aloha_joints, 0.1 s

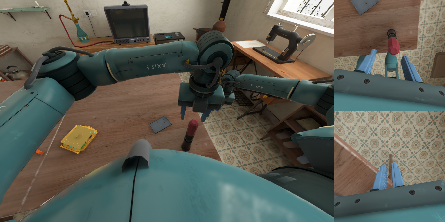R joints 72 62 -91 88 -99 73 57, 467 -380 76, 0 -1 -100, -49 -87 1, 13. L joints 91 -11 -82 91 -89 98 83, 306 -145 273, 0 0 -100, -34 -94 0, 58. Torso joints 414. Base. Camera 104 -15 577, 62 -12 -77, -20 -98 0
[1.588, -0.196, -1.423, 1.590, -1.549, 1.712, 1.442, 0.53, 1.249, 1.081, -1.590, 1.539, -1.730, 1.269, 1.002, 0.11, 0.414, 0.000, 0.000, 0.000]

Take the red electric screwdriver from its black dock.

[1.582, -0.215, -1.437, 1.568, -1.558, 1.704, 1.481, 0.53, 1.249, 1.081, -1.590, 1.539, -1.730, 1.268, 1.001, 0.11, 0.414, 0.000, 0.000, 0.000]
